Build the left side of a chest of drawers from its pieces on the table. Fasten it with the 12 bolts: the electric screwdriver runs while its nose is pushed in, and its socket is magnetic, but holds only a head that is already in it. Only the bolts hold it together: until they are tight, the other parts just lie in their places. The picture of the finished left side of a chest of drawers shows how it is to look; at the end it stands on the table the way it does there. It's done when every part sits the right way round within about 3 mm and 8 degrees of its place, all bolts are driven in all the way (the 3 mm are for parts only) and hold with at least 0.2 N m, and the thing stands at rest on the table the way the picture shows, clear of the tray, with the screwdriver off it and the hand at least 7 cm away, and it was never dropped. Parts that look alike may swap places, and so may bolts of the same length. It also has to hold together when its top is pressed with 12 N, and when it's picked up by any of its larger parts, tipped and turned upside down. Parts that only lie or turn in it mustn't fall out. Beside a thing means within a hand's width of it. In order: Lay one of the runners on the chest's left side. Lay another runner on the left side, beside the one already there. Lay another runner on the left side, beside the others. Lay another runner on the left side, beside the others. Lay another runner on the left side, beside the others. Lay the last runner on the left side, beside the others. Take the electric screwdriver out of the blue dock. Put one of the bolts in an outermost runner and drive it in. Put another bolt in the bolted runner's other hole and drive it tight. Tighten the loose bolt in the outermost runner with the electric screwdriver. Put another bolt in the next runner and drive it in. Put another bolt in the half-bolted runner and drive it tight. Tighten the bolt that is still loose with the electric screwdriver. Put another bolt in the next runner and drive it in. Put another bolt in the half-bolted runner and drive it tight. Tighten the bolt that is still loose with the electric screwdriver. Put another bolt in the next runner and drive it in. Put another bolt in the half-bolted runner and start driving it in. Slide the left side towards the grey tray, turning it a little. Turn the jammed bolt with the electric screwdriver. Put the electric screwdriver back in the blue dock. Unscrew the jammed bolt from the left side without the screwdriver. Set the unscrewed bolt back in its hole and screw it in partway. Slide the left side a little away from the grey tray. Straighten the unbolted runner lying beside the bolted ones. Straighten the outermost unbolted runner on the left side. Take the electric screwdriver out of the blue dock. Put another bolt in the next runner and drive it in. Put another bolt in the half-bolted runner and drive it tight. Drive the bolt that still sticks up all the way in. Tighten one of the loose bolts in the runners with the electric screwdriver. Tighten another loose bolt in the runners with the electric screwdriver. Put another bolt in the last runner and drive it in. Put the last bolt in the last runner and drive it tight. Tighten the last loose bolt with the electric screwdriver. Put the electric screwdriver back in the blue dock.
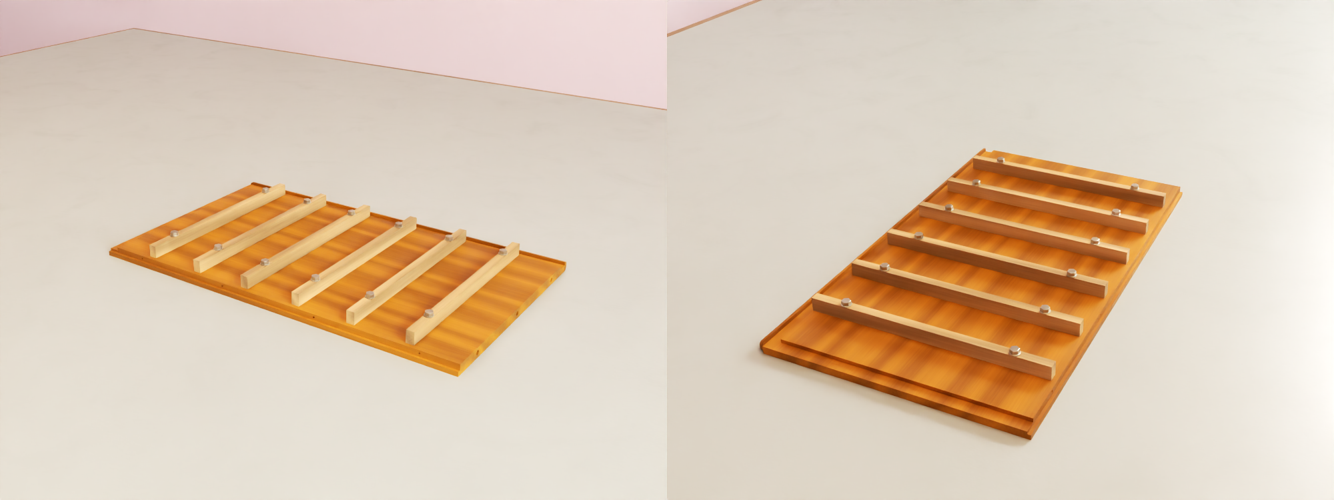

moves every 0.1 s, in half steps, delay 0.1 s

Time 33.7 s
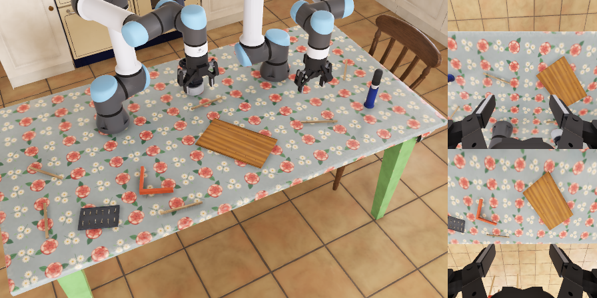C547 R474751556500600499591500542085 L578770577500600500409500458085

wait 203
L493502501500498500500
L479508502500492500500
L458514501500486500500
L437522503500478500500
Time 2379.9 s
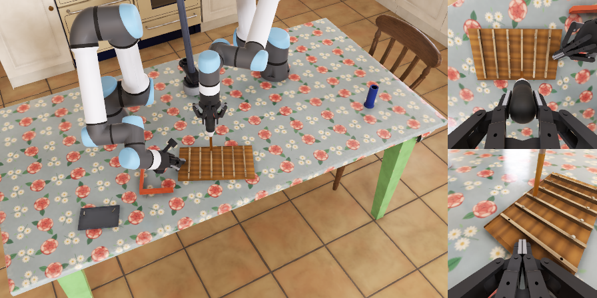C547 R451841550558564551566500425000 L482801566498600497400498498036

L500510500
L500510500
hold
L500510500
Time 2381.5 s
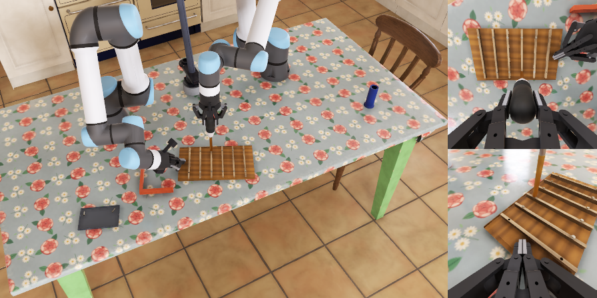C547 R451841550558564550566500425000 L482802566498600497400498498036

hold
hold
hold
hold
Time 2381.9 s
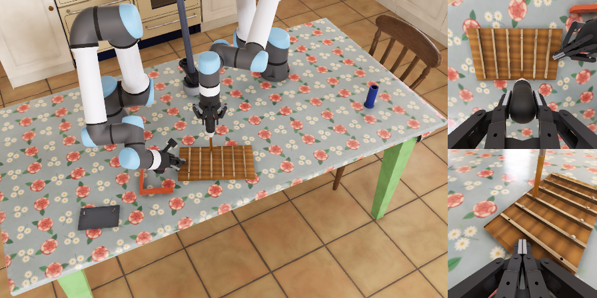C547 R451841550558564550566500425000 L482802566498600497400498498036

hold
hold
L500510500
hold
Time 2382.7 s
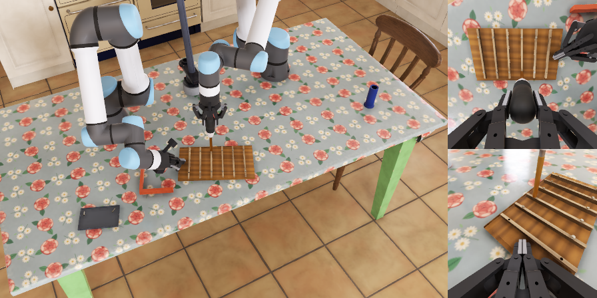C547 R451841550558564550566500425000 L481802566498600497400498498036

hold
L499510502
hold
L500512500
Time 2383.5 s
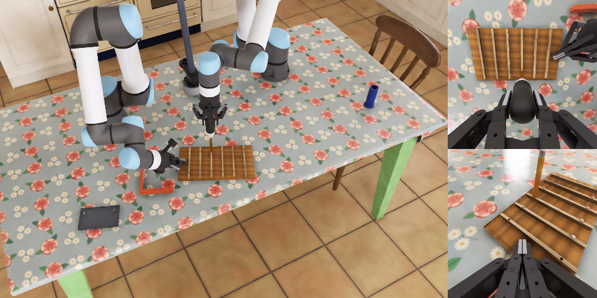C547 R451841550558564550566500425000 L482802566498600497400498498036

hold
L502512501
hold
hold
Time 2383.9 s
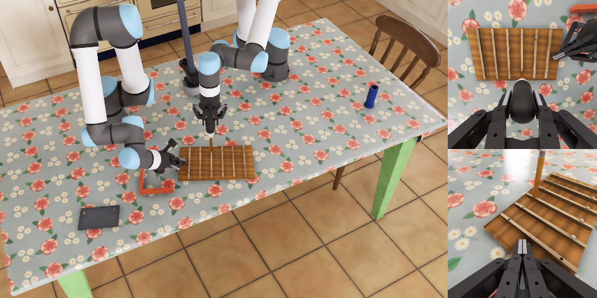C547 R451841550558564550566500425000 L482802566498600497400498498036

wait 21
L499508502
L499500502
L499486502
L500472500
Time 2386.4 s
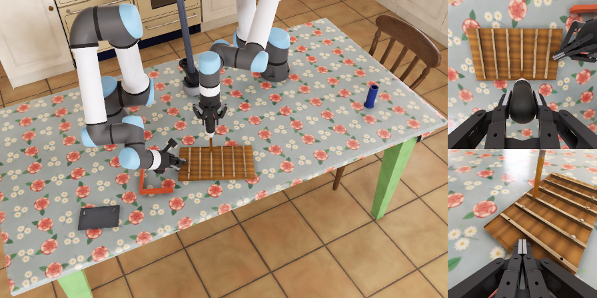C547 R451841550558564550566500425000 L482802566498600497400498498036

L502462486
L502462461
L501474437
L501488424
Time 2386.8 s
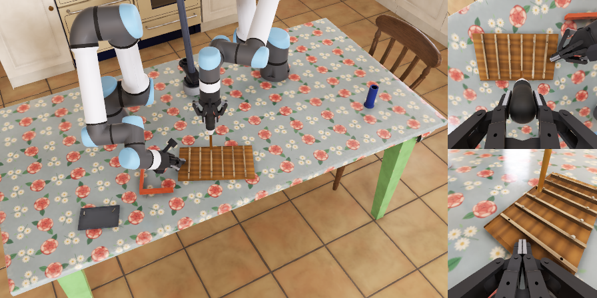C547 R451841550558564550566500425000 L482795563497600497400497498036

L502498420
L502502420
L503506429
L502514446
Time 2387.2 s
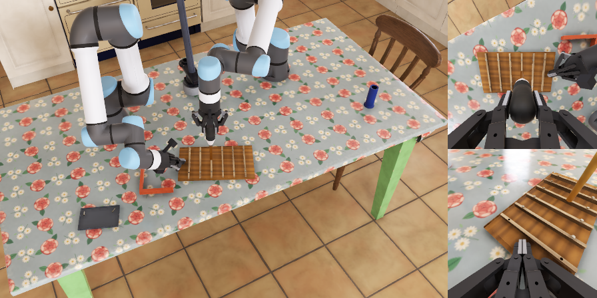C547 R452841550558564550566500425000 L482794546498600497400498498036

L501518468
L499518487
L499512497
L499504502
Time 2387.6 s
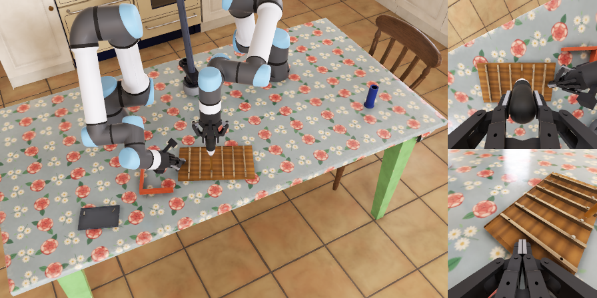C547 R451841550558564551566500425000 L482798537498600497400497498036

hold
hold
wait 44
L500500500
L501504498
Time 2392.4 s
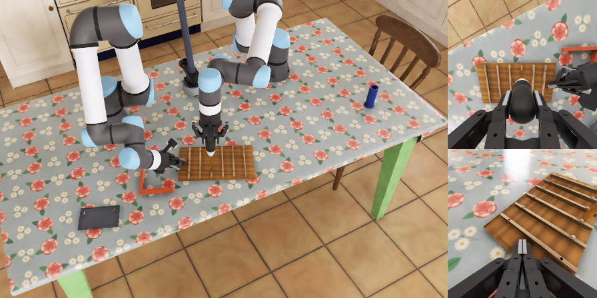C547 R452841550558564550566500425000 L482799538497600497400497498036

L501508498
L500510500
L500512500
L500512500
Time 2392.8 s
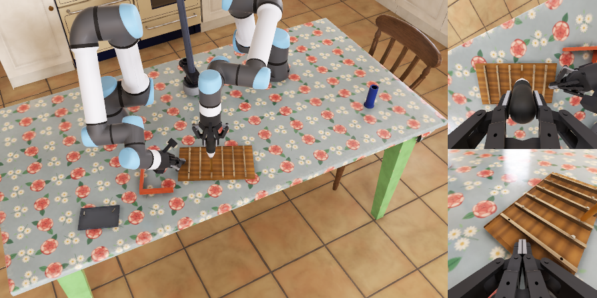C547 R452841550558564550566500425000 L482801538497600497400497498036

L500514500
hold
hold
L500510500
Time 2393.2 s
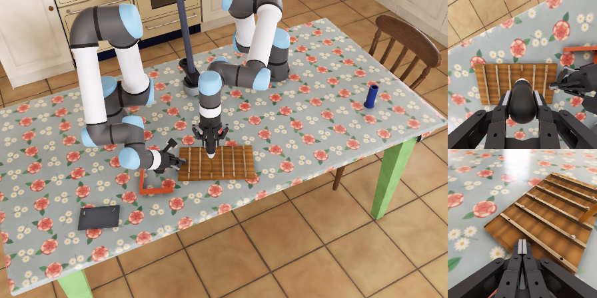C547 R452841550558564550566500425000 L482801538498600497400497498036

hold
L500510500
L500510500
L500512500
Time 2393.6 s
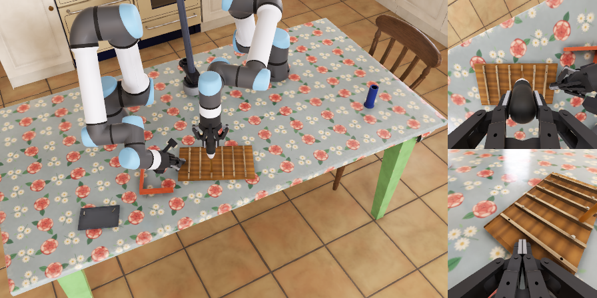C547 R452841550558564550566500425000 L482802538498600497400497498036

hold
hold
L500512500
hold
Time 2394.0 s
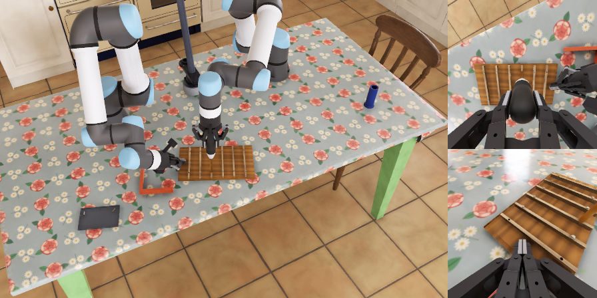C547 R452841550558564550566500425000 L482802538498600497400497498036

hold
L500512500
hold
L500512500
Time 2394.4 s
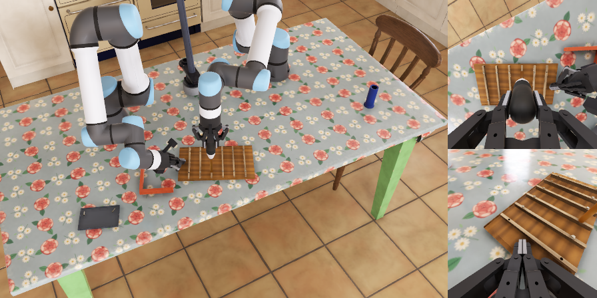C547 R452841550558564550566500425000 L482802537498600497400498498036

hold
hold
L500514500
hold
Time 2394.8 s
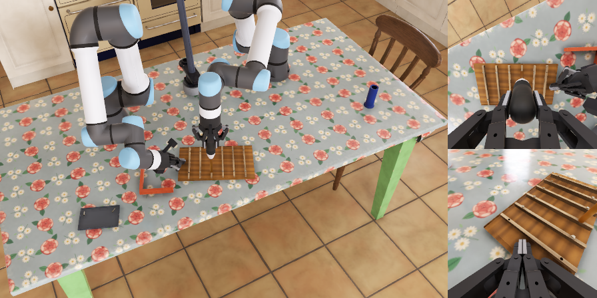C547 R452841550558564550566500425000 L482802537498600497400498497036

L500512500
hold
hold
hold
L500514500
hold
hold
L500512500
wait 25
L500508500
L500502500
L500488500
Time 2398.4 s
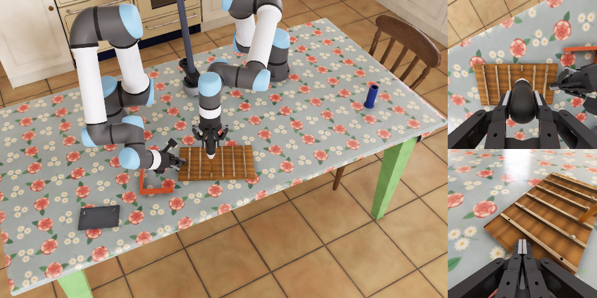C547 R452841550558564550566500425000 L482802537498600497400498498036

L500472500
L485464500
L459464499
R499508502 L447484501
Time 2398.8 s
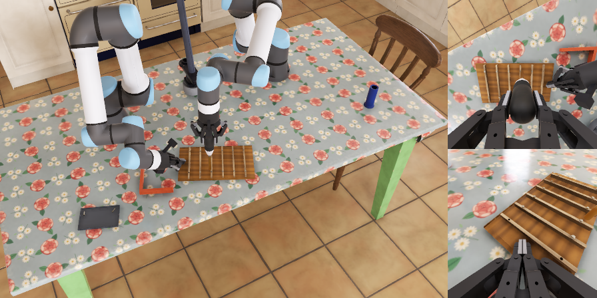C547 R452841550558564550566500425000 L480796537497600497400497498036

L454502501
L470516500
L487518499
R501508503 L498514499
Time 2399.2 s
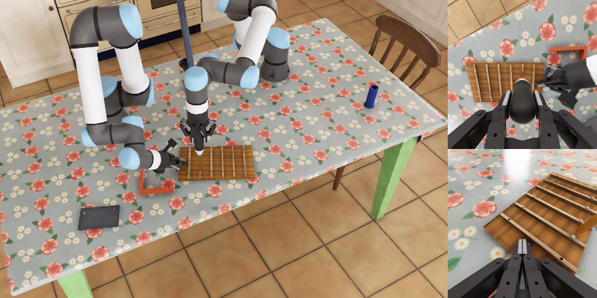C547 R452841550558564550566500425000 L471797537498600497400498498036

hold
hold
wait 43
L498500499
L499504497
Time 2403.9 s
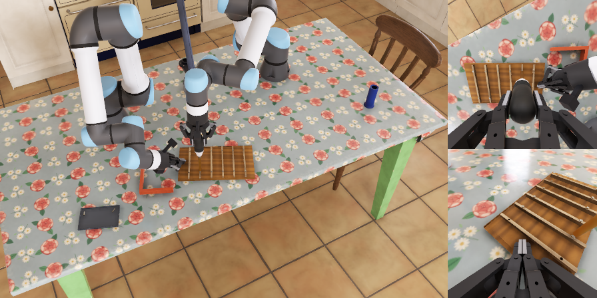C547 R452841550558564550566500425000 L471799537497600497400497498036

L500508500
L500510500
L500510500
L500512500
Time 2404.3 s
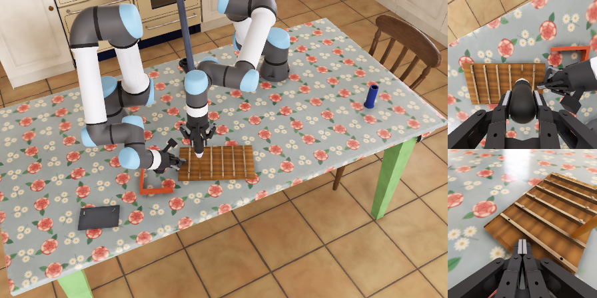C547 R452841550558564550566500425000 L471801537497600497400497498036

L500514500
hold
L500510500
hold
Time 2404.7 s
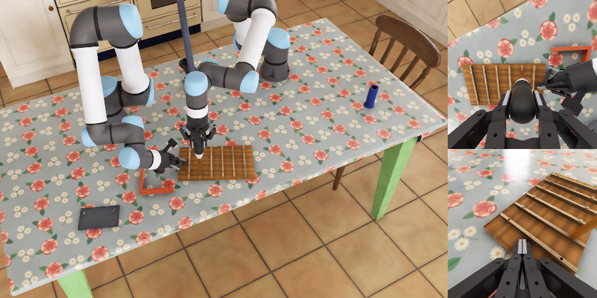C547 R452841550558564550566500425000 L471802537497600497400497498036

L500512500
hold
hold
L500508500
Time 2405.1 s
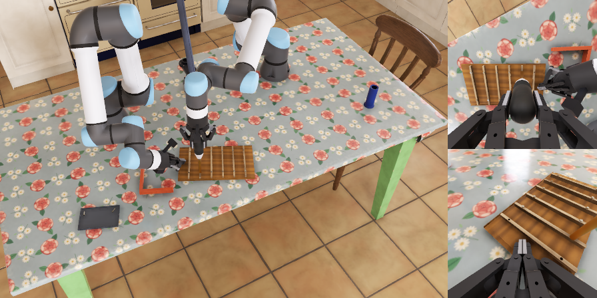C547 R452841550558564550566500425000 L471802537497600497400497498036

L500512500
hold
hold
L500512500
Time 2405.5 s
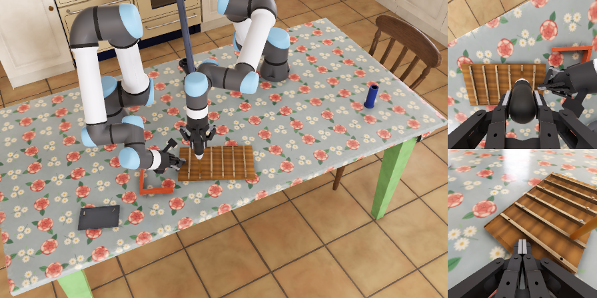C547 R452841550558564550566500425000 L471802537498600497400497498036

hold
hold
hold
hold
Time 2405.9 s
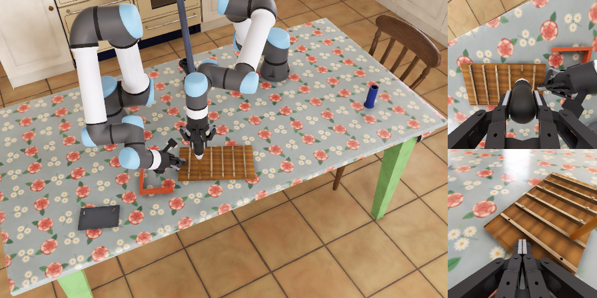C547 R452841550558564550566500425000 L471802537498600497400498497036

hold
L500512500
hold
hold
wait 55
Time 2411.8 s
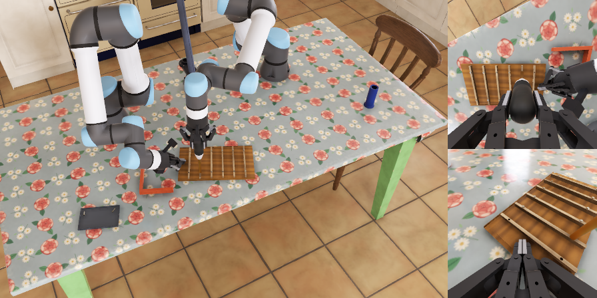C547 R452841550558564550566500425000 L471802537498600497400498498036

hold
hold
hold
hold
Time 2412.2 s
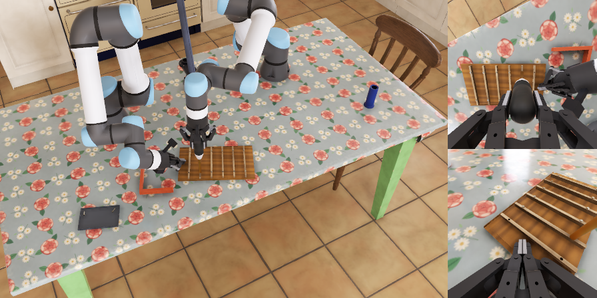C547 R452841550558564550566500425000 L471802537498600497400498498036

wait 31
L501506503
L499498502
L500484500
L500468500
L502438501
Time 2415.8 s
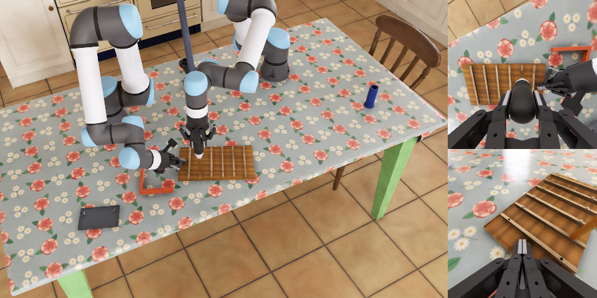C547 R452841550558564550566500425000 L471801537498600497400498498036

R499506502499500502514 L500420500
R499496502 L500420500
R497482503 L500424500
R485458489500500500488 L500440500
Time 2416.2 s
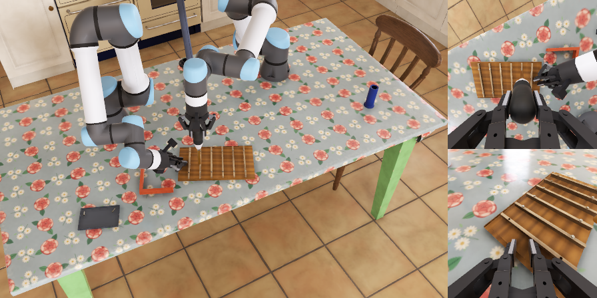C547 R451841550558565550566500425019 L471786537497600497400497498036

R467442475 L500460500
R448446460499496502500 L500480500
R434462447496490505500
R423478442492484509500 L500498500
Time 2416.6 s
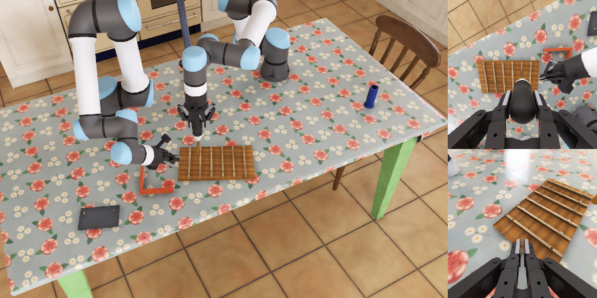C547 R445831546557566550566500425005 L471777537497600497400497498036

R417488441487478514504
R414498442484474517500
R415502441481470518500
R415504441479468517500
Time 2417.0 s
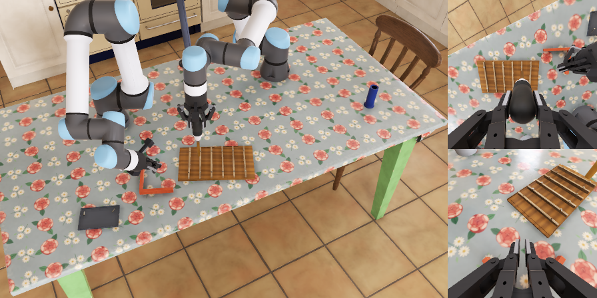C547 R427827533544575550576499435008 L471777537497600497400497498036

R417504441475466517500
R418504444473466517500
R418504444471466516500
R416506443472466514500
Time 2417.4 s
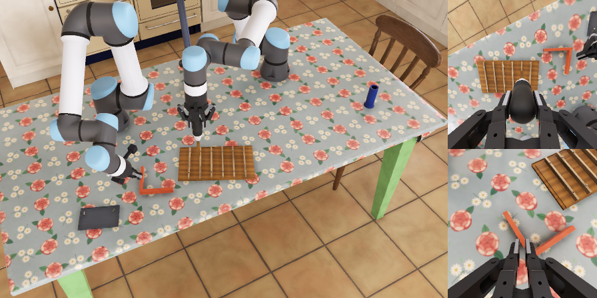C547 R409828520523587543589499455008 L471777537497600497400497498036

R416504443471464511500
R418504444470466509500
R418502442470468509500
R415502441471468507500
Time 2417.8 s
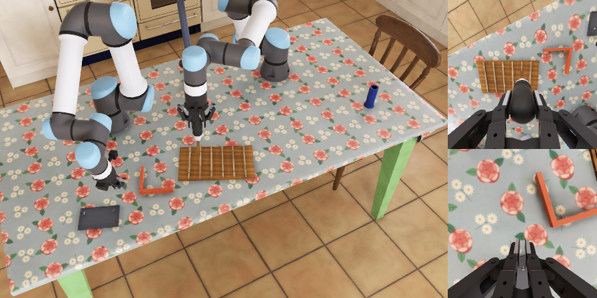C547 R390829508507596527598499479008 L471777537497600497400497498036

R415504441472468505500
R418510442473472501500
R422516444478478501500
R437526455482484501500
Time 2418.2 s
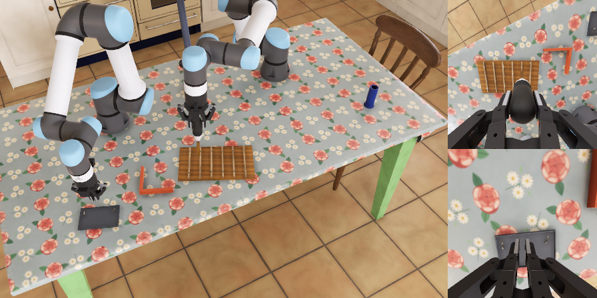C547 R372830496501600509600499502008 L471777537497600497400497498036

R459536469487488501500
R480534485
R493528495
R498516499
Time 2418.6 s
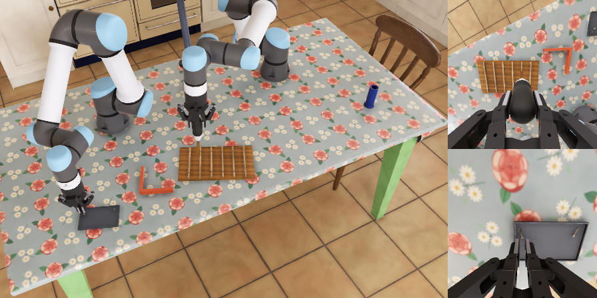C547 R363836488500600500599500510008 L471777537497600497400497498036

R500506500
L500498500
hold
hold
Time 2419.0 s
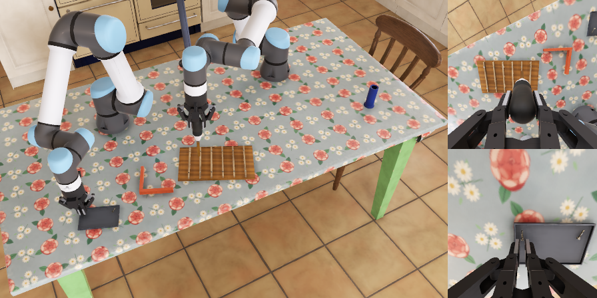C547 R363839488500600499599500510008 L471777537497600497400497498036

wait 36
R500502500498496504500
R502506501499492508500
R503508499500490511500
R504510500500490511500
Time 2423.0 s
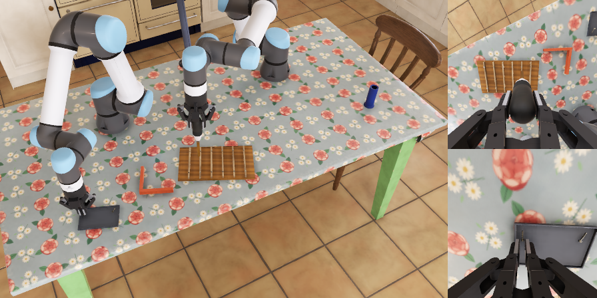C547 R363839488496600499599504514008 L471777537497600497400497498036

R503510499499494508500
R500510500
R502510501
R502510501
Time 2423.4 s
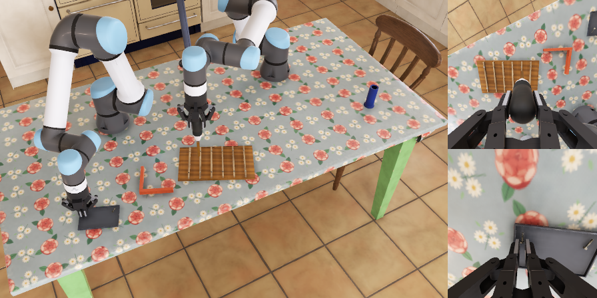C547 R363842488492600498598509518008 L471777537497600497400497498036

R503506499
R503504499
R504504502499498497500
R504502502500498496500
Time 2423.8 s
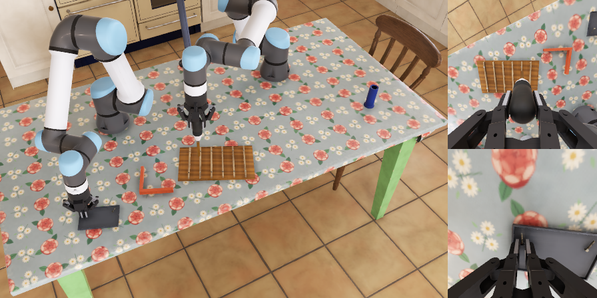C547 R364843488492600498598509518008 L471777537497600497400497498036

R502502501502500495500
R502502501502500495500
R502502501501500492500
R502502501501500492500
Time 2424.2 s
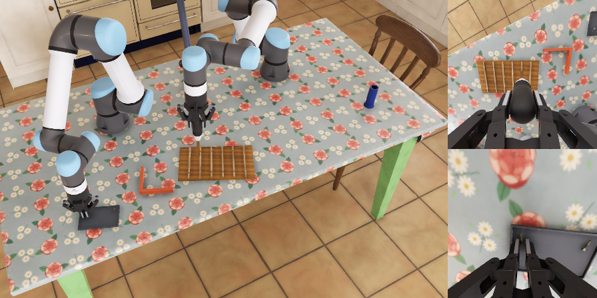C547 R364843488496600499598504519008 L471777537497600497400497498036

R502502501501500494500
hold
hold
hold
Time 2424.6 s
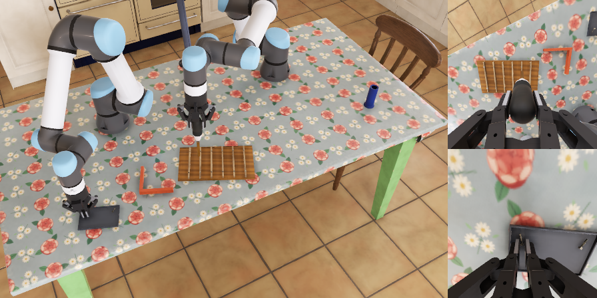C547 R364843488500600499598501519008 L471777537497600497400497498036

hold
hold
hold
hold
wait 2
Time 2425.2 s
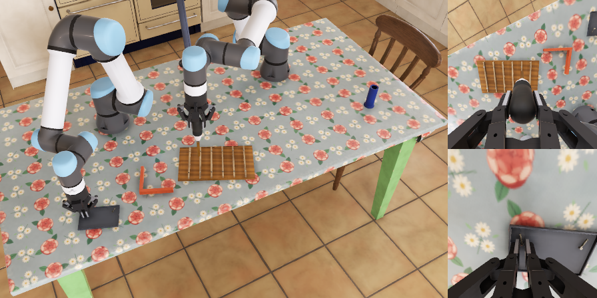C547 R364843488499600499598501519008 L471777537497600497400497498036

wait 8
R500500500501500498497
hold
R498502499
hold
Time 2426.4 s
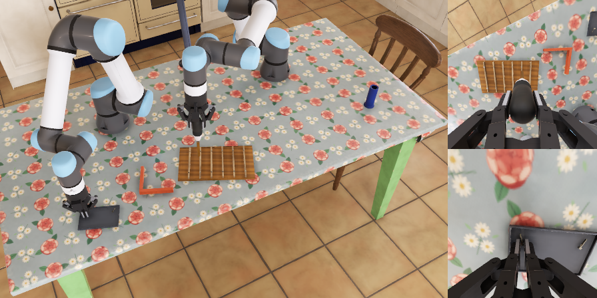C547 R364843489500600499598500519006 L471777537497600497400497498036

hold
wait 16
R500502500499500502503
hold
hold
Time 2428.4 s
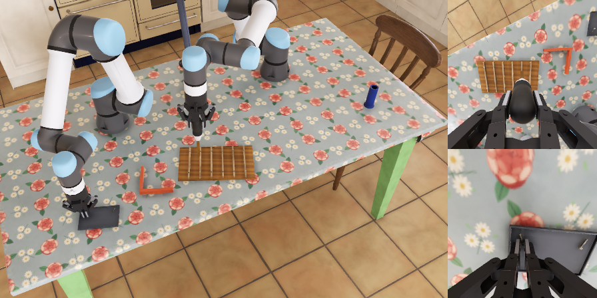C547 R364843488500600499598501519009 L471777537497600497400497498036

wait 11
R500498500
R500492500
R498486499
R495484498
